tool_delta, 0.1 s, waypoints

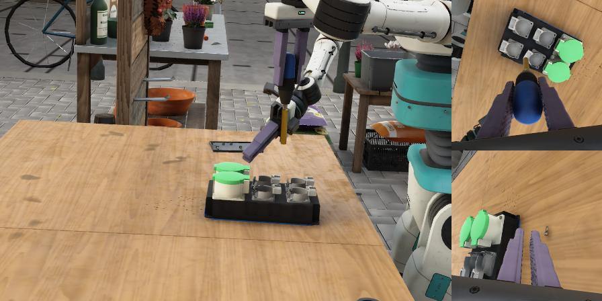R 89 526 1815, -59 54 -60, 4 76 64, 11. L 153 298 1650, -3 100 9, -86 2 -52, 36. Base. Camera 1363, 2 27 96, 100 -6 0

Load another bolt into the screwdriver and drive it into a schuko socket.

R501501503492498525500 L500500500500499500490 B500500500
